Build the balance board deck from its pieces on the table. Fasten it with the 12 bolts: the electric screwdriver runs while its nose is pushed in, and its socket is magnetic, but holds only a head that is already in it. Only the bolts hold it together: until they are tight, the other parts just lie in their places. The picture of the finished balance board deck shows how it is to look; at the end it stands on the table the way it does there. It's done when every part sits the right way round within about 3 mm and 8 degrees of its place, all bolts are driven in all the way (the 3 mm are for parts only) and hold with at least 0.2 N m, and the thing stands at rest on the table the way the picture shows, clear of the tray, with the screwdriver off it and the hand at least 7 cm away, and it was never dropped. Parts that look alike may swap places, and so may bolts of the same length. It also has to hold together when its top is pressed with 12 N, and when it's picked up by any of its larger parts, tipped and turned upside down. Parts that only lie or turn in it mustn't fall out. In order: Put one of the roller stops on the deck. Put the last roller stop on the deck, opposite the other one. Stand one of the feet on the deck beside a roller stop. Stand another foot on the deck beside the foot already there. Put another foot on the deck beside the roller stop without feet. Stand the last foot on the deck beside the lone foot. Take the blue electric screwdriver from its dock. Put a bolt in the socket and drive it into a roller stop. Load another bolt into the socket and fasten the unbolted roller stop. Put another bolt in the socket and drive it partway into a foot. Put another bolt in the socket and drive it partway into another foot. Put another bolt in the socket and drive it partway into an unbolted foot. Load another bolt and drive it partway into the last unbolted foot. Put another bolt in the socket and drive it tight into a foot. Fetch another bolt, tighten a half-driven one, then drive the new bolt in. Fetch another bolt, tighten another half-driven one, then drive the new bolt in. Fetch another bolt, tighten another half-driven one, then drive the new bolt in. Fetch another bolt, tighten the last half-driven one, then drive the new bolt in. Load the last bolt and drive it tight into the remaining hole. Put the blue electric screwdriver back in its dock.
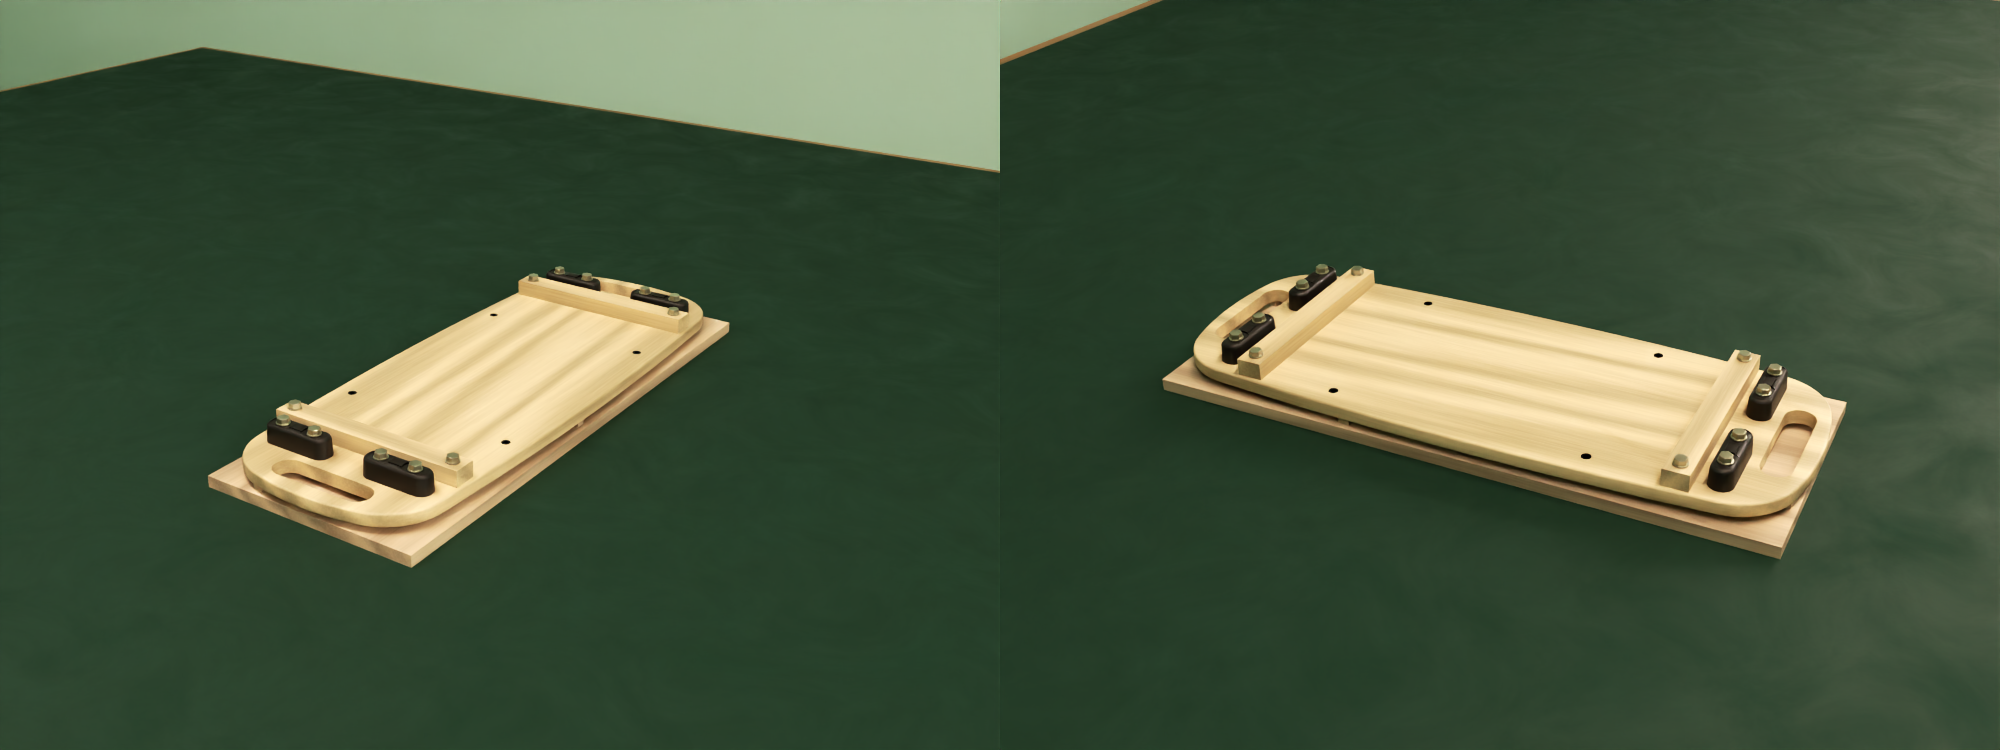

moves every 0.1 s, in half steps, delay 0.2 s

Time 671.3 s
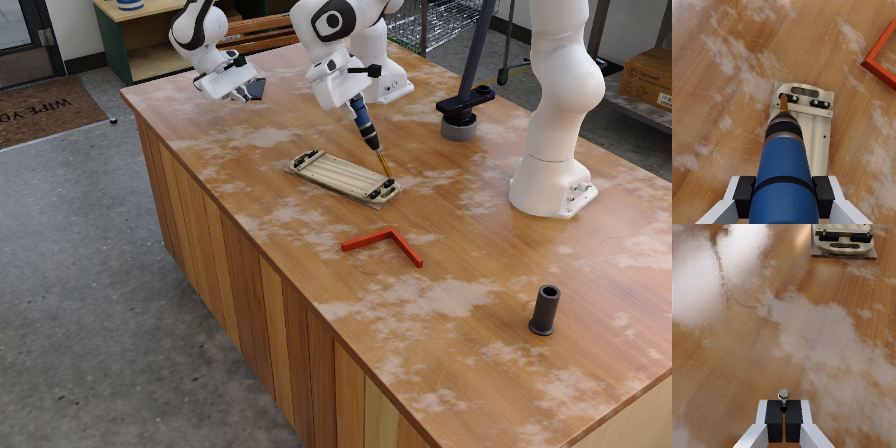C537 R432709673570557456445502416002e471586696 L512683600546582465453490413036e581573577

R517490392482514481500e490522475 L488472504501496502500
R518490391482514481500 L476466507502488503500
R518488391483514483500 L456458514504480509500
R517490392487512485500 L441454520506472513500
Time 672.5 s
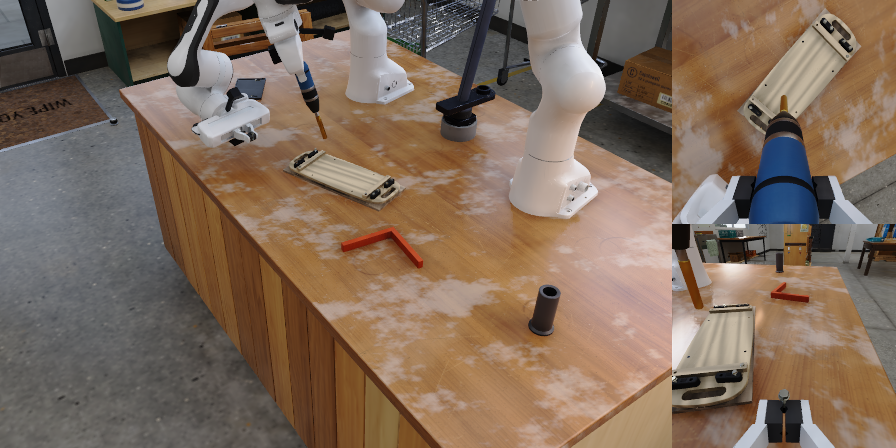C537 R444703608569516430429502430002e468598682 L476660607530595496511493401036e573578576

R512502479e508502487 L410462480497460524500
R506502488 L418466477496464522500
R502502496 L433478481496472518500
L450492484495478513500
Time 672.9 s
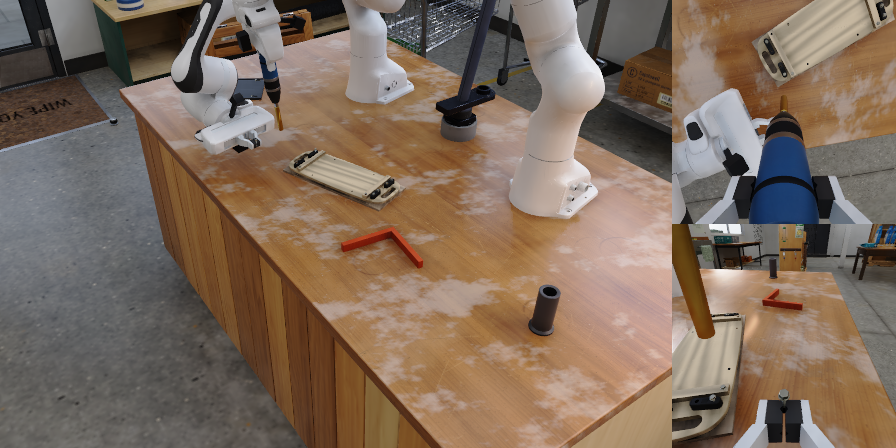C537 R447703601568515428427502431002e469599679 L456652603513599502542496409036e568583575

L469504490496488508500
L485510496498494504500
L494512499
L500508503
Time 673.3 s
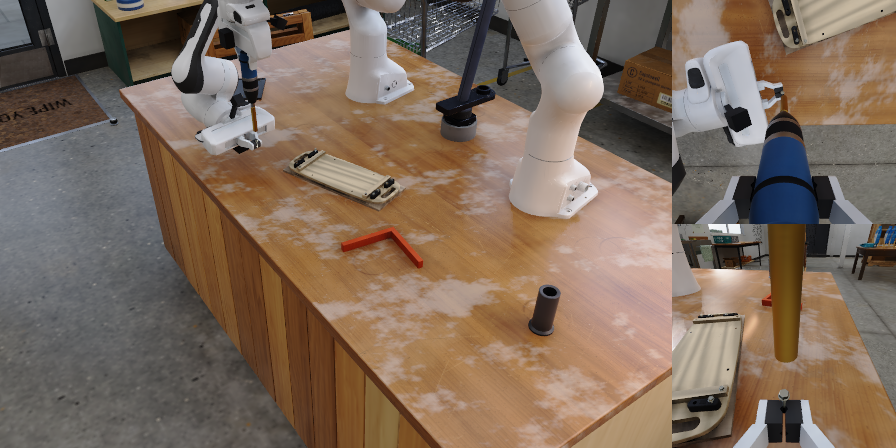C537 R447704600568514428427502431002e469599678 L447651600505600500554497416036e563587576

hold
hold
hold
hold
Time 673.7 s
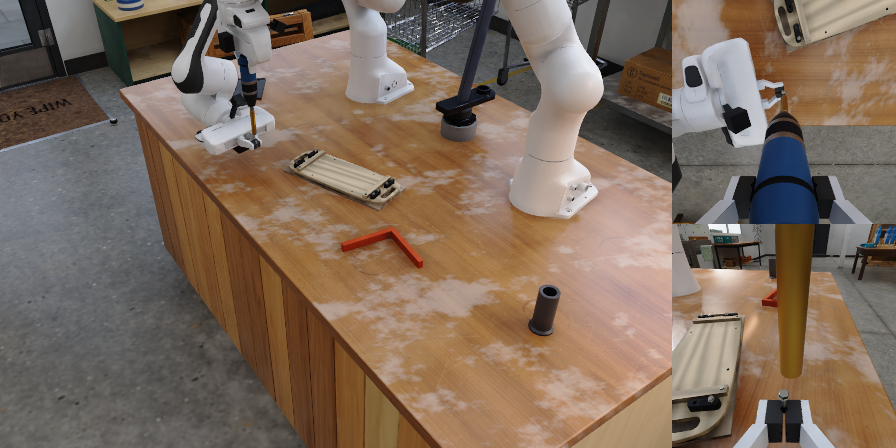C537 R447704601568514428427502431002e469599679 L447652600504600500555498416036e563587576

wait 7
L500498500501500502500
hold
hold
hold
hold
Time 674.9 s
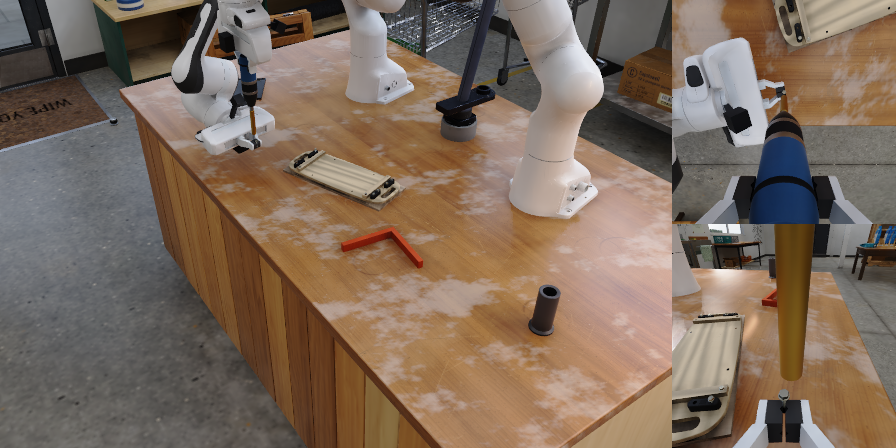C537 R447704601568514428427502431002e469599679 L447653600504600501555498416036e563587576

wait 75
L500500500
L503504500
L504510502
L504514502
L504516502
R500498500 L503512500
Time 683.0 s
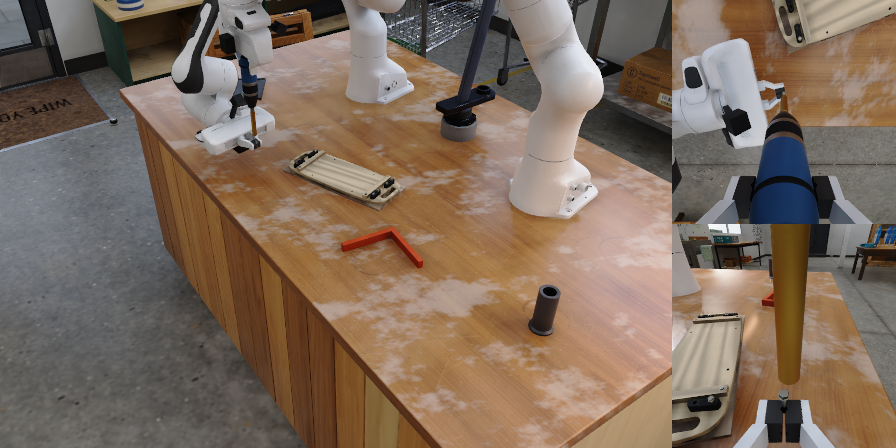C537 R447704601568514428427502431002e469599679 L447654600504600501555498416036e563587576

L500508500
L500506500500502500500
L502506499500514500500
L502506499500534500500
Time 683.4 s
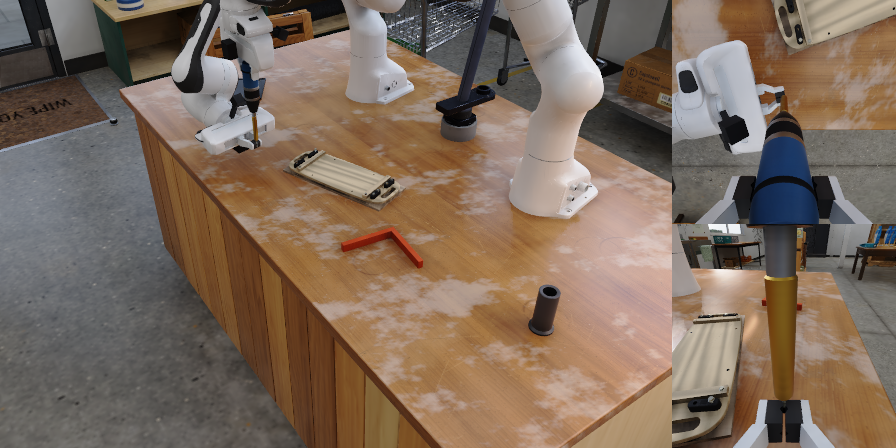C537 R447703601568514428427502431002e469599679 L448657601504600501555498416036e563587576

L502504499500552500500
L500504500500564500500
L500502500500570500500
L500502500500570500500
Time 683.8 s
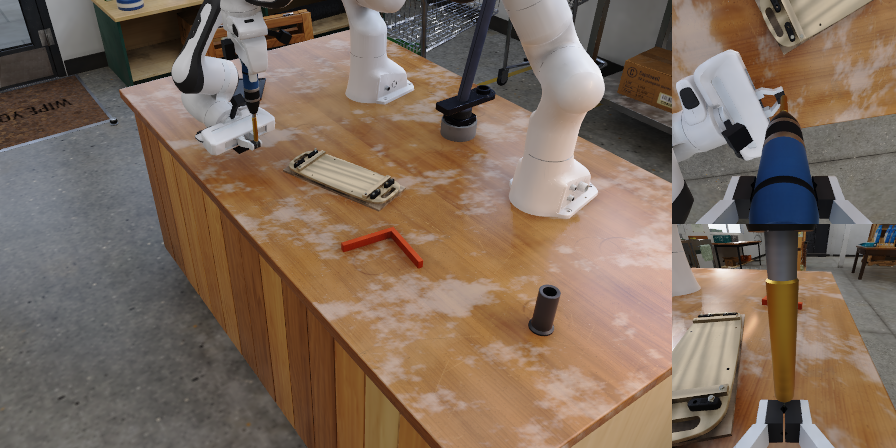C537 R447704601568515428427502431001e469599678 L448658601504600500533499406036e563587575

L499502498500570500500
L499504498500572500500
L499504498500566500500
L499502498500550500500
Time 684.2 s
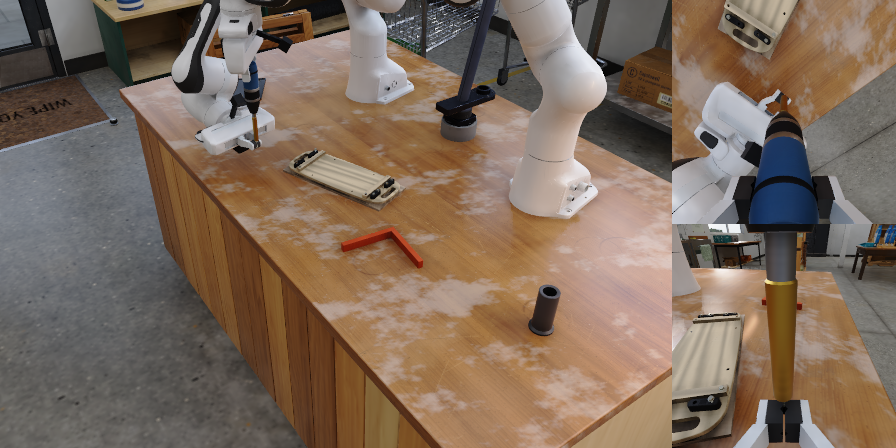C537 R447704601568515428427502431001e469599679 L447657601504600498480499402036e562588573

L500502500500532500500
hold
L500502500500502500500
hold
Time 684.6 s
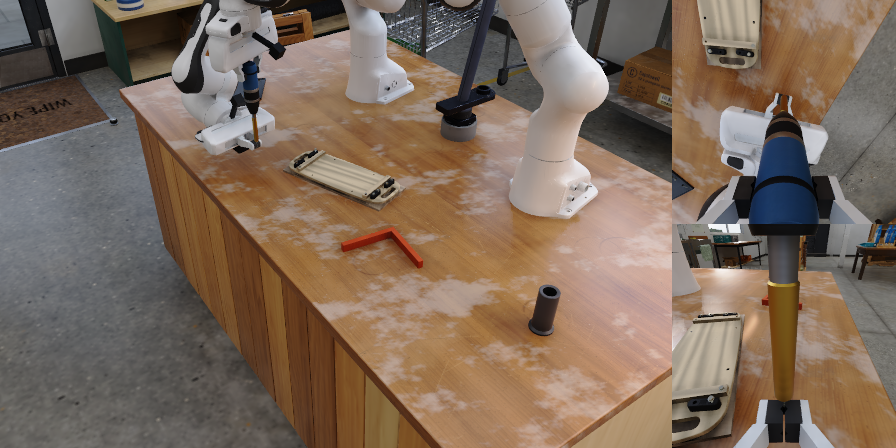C537 R447704601568515428427502431001e469599679 L447658601503600496444499417036e562588572

hold
hold
hold
hold
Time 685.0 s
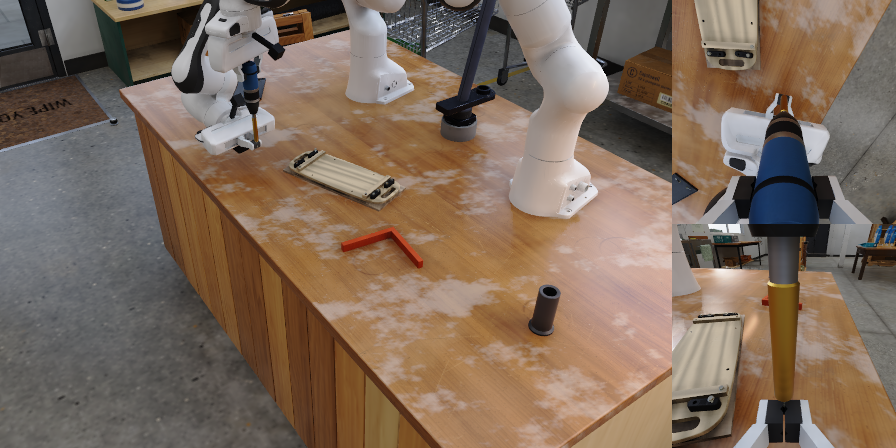C537 R447704600568515428427502431001e469599679 L447658601503600497443499418036e562588572

hold
hold
hold
hold
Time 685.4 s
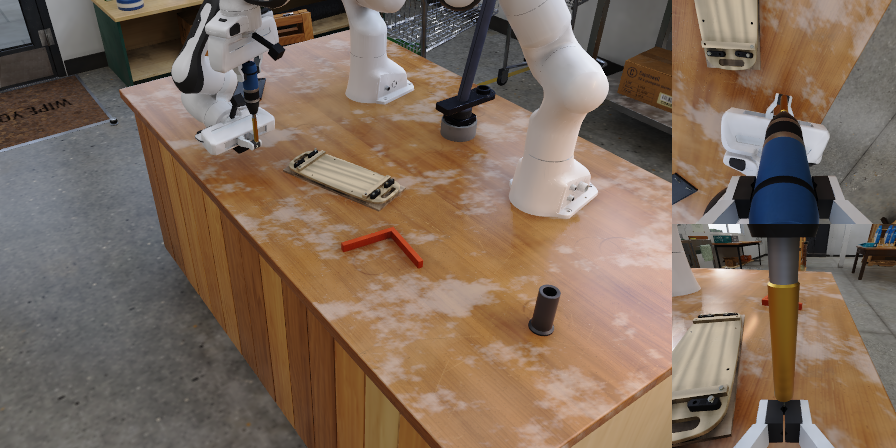C537 R447704601568515428427502431001e469599678 L447658601503600496443499418036e562588572

hold
hold
hold
hold
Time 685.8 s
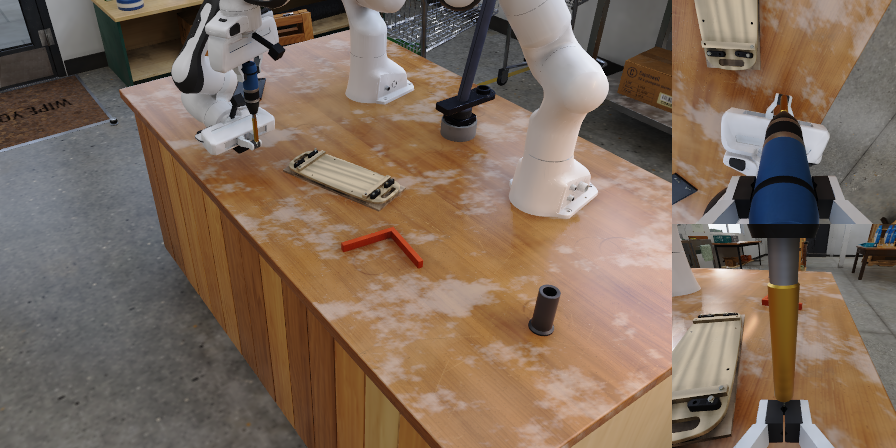C537 R447704600568515428427502431001e469599679 L447658601503600496443499418036e562588572

hold
hold
hold
hold
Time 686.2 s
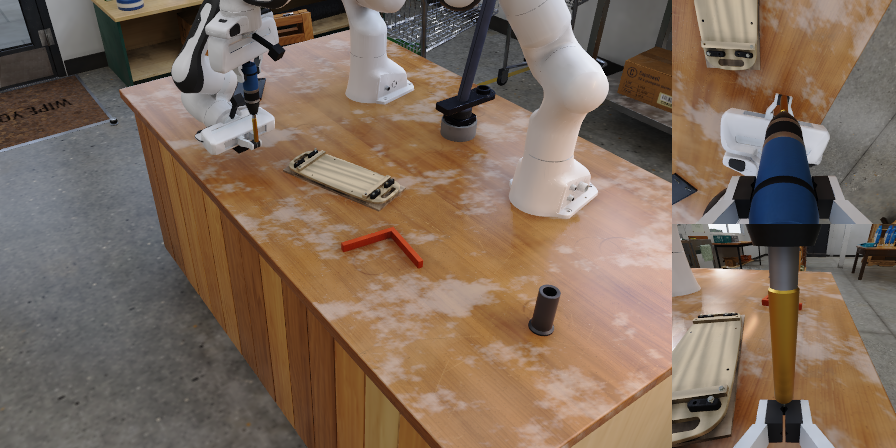C537 R447703600568515428427502431002e469599679 L447658601503600496443499418036e562588572

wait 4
L500496500
L500492500
L500490500
L500488500
L500492500
L498496501
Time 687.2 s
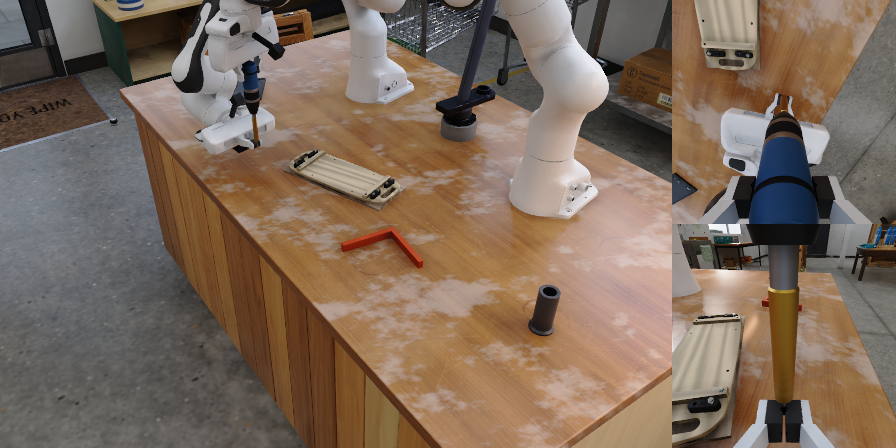C537 R447703600568514428427502431002e470599679 L447658601503600496443499418036e562588572

L498504501500496500500
L500506503500488500500
L501504502500470500500
L501502502500452500500
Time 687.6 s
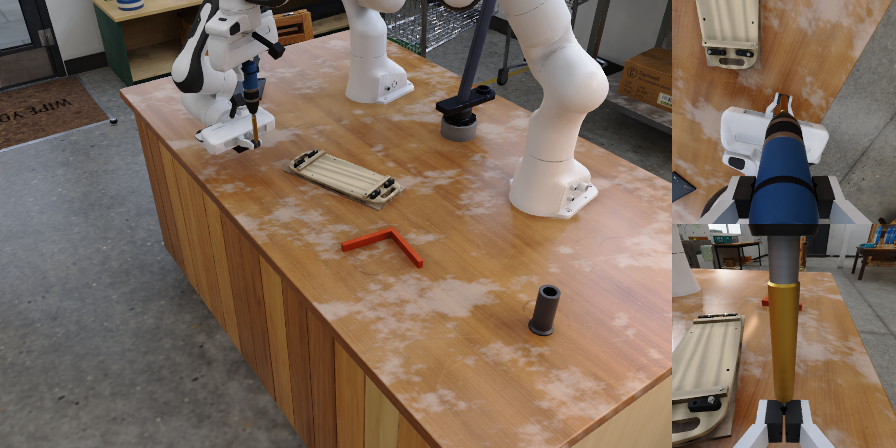C537 R447703601568515428427502431002e469599679 L447658601503600496445499416036e562588572

L502500499500440500500
L501498502500436500500
L501498502500434500500
L501498502500434500500
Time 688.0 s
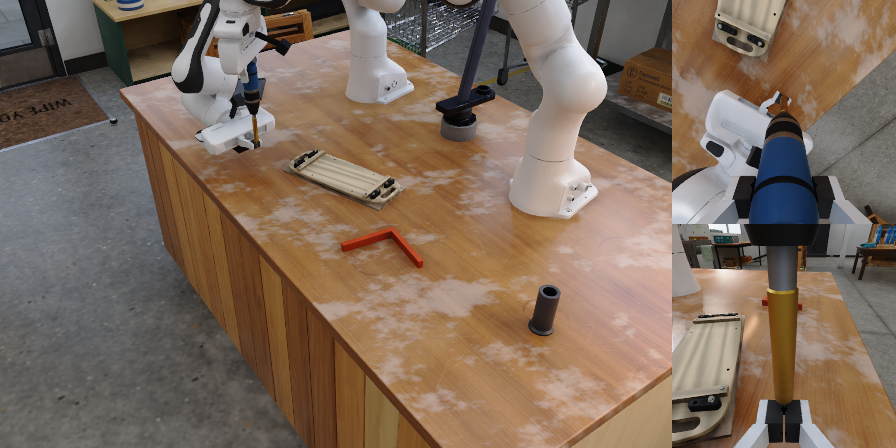C537 R447703601568514428427502431001e469599679 L447658601504600497480498402036e562588573

L500498500500434500500
L500498500500434500500
L500498500500444500500
L500498500500460500500
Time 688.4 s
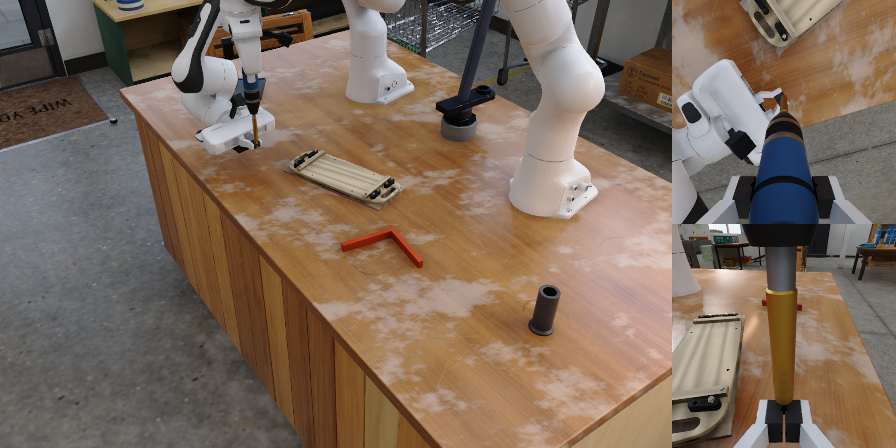C537 R447703601568514428427502431002e469599679 L447658601504600499531498405036e563587575

L500498500500478500500
hold
hold
hold
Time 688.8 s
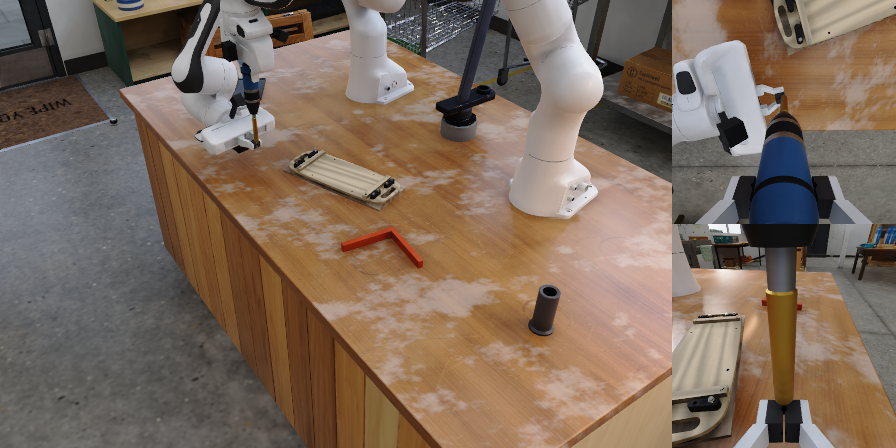C537 R447703600568514428427502431001e469599679 L448658601504600500555498416036e563587576

hold
hold
hold
hold
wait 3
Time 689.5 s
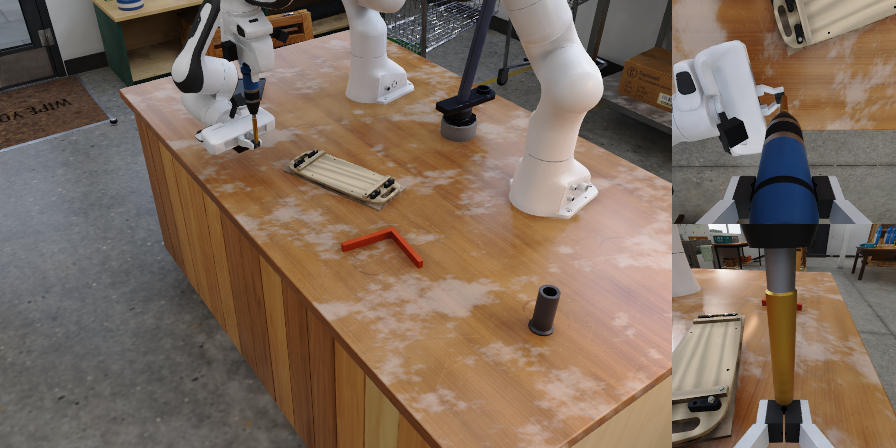C537 R447703601568514428427502431001e469599679 L448658601504600500554498416036e563587576

hold
L500498500500498500500
hold
hold
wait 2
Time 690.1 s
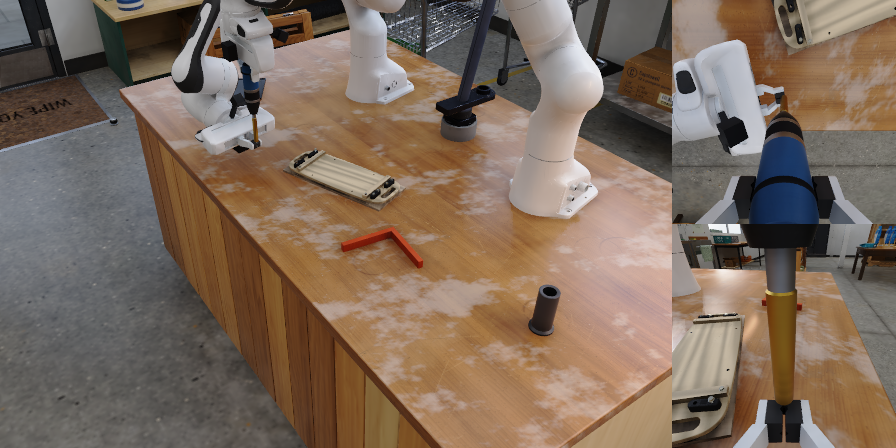C537 R447703601568514428427502431002e469599679 L448658601504600500555498417036e563587576

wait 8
L500496500
L500492500
L500490500
L500488500
L498492501
L498500501
L500506500500504500500
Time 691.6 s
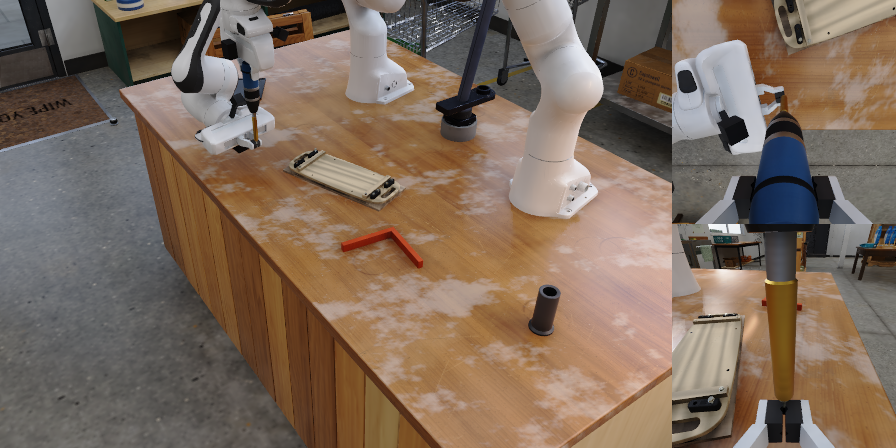C537 R447703601568514428427502431002e470599679 L448657601504600500555498417036e563587576

L500506500500512500500
L500504500500528500500
L500504500500546500500
L500502497500558500500
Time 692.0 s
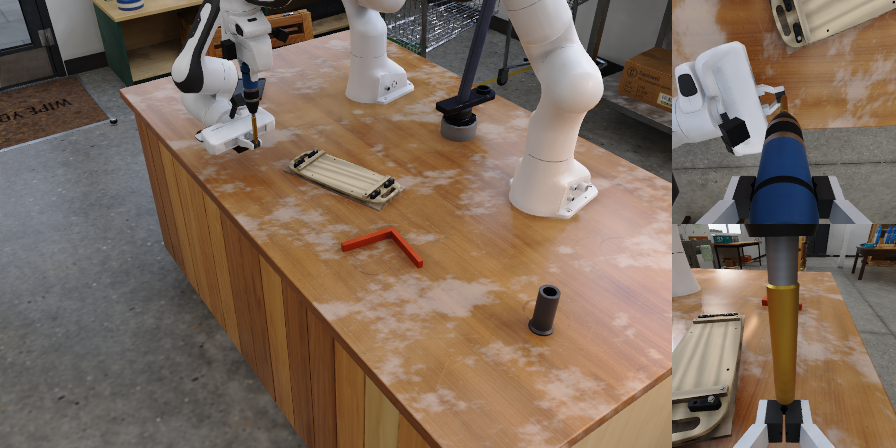C537 R447703601568515428427502431002e469599679 L447658601504600500549498413036e563587576

L500502497500564500500
L500500497500566500500
L501500502500568500500
L498500501500566500500
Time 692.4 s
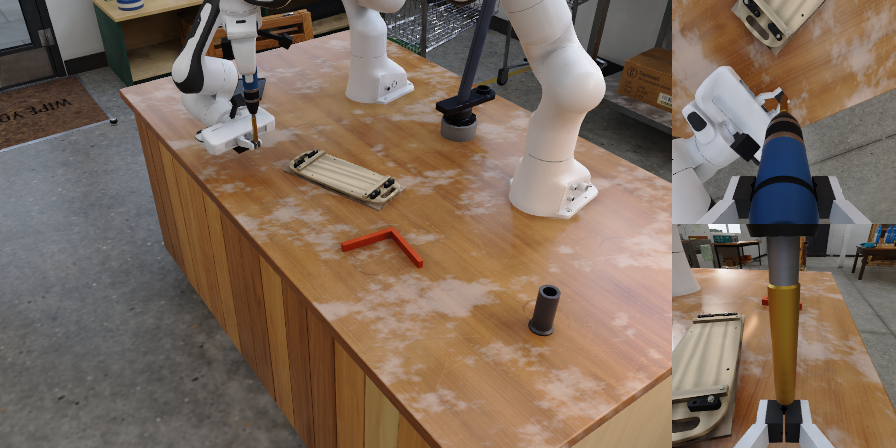C537 R447704601568515428427502431001e469599679 L447658601504600499506498400036e562587574

L498500501500566500500
L498500501500556500500
L499500498500542500500
L499500498500524500500
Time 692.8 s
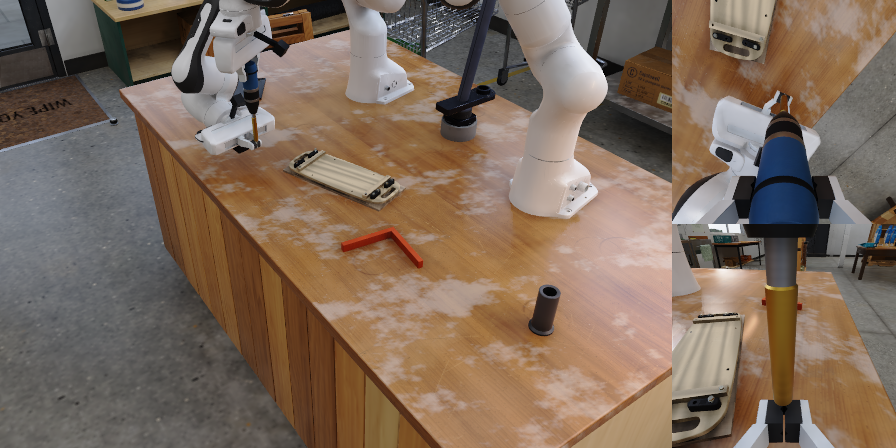C537 R447703601568515428427502431001e470599679 L447658601503600497456499410036e562588573

L500500500500510500500
hold
hold
hold
